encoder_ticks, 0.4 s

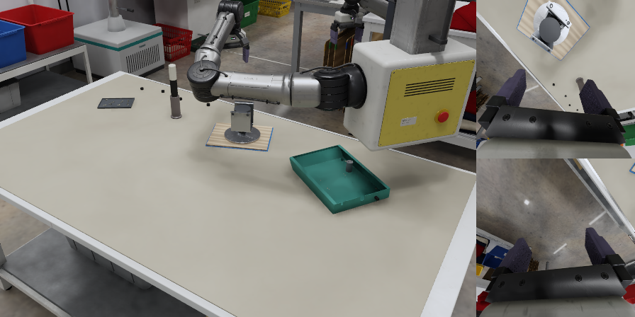R joints 89 22 -64 94 91 -115 72, 521 -78 325, 0 0 -100, 0 100 0, 94. L joints 81 61 -57 100 90 -115 38, 497 394 301, -1 0 -100, 0 100 0, 94. Torso joints 255. Base. Camera -1063 837 899, 81 -24 -53, -29 -96 -1
3060,2296,1315,3114,3079,738,2864,94,2965,2743,1400,3186,3068,738,2475,94,255,0,0,2048

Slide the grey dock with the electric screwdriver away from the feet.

3058,2297,1314,3115,3078,739,2864,94,2991,2761,1346,3208,3022,776,2433,85,256,0,0,2048
